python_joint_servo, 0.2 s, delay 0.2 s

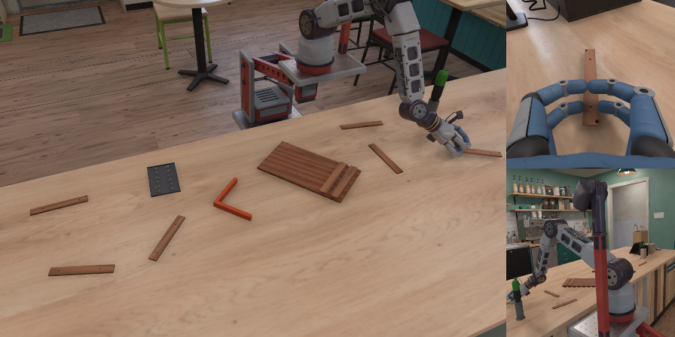R joints -6 55 98 107 45 -59, 984 243 35, 43 73 -53, 86 -51 0, 0, tips 18 -11 126, 18 4 124, -18 18 129, -18 -17 129. Torso joints 355. Base. Camera 1754 -883 928, -70 28 -66, 38 93 0
arm.servo_j([-0.106, 0.960, 1.706, 1.867, 0.785, -1.024])
arm.gripper.move(0.000)
arm.move_thumb(0.018, -0.011, 0.126)
arm.move_index(0.018, 0.004, 0.124)
arm.move_middle(-0.018, 0.018, 0.129)
arm.move_ring(-0.018, -0.017, 0.129)
torso.move(0.355)
base.move(0.000, 0.000, 0.000)

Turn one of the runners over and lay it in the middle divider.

arm.servo_j([-0.141, 0.827, 1.668, 1.436, 0.601, -0.560])
arm.move_index(0.018, 0.005, 0.124)
arm.move_middle(-0.018, 0.004, 0.122)
arm.move_ring(-0.018, -0.004, 0.122)
